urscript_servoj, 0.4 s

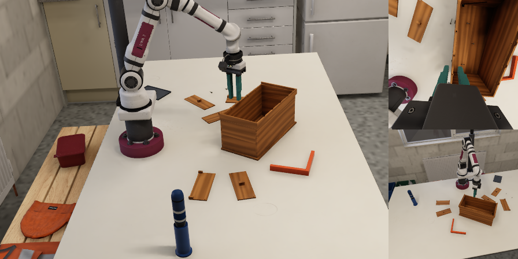R joints -6 18 108 -17 62 -68, 365 42 178, 1 0 -100, 84 -54 0, 22. Camera 363 -1603 975, -8 87 -49, 100 5 -8
servoj([-0.1128, 0.3215, 1.8925, -0.2900, 1.0785, -1.1803])
rq_move(184)

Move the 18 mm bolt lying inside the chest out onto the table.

servoj([-0.1132, 0.3147, 1.8732, -0.3014, 1.1135, -1.1904])
